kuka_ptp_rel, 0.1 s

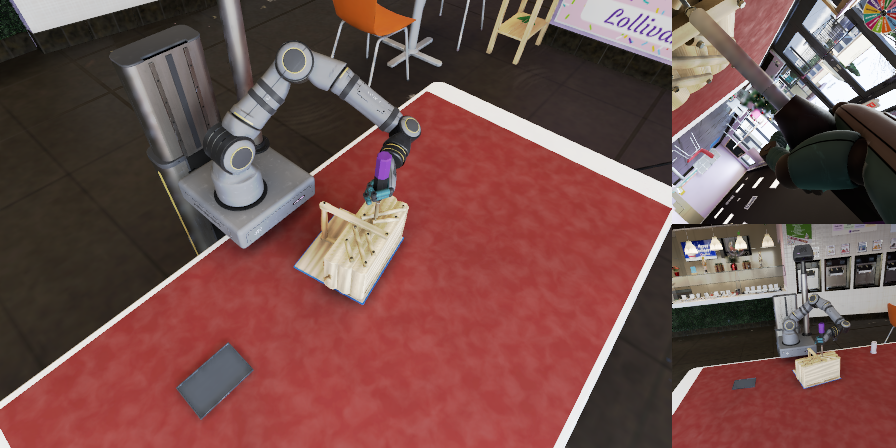R joints -85 47 -54 94 -40 87 29, 402 107 271, -34 -93 -11, 94 -34 -8, 0, tips 31 55 86, 16 29 61, 5 28 60. Torso joints 516. Base. Camera 761 -390 946, -40 46 -79, 74 67 1

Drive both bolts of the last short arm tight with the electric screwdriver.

PTP_REL {A1 0.12, A2 0.19, A3 0.12, A4 -0.03, A5 0.10, A6 -0.10, A7 0.11}
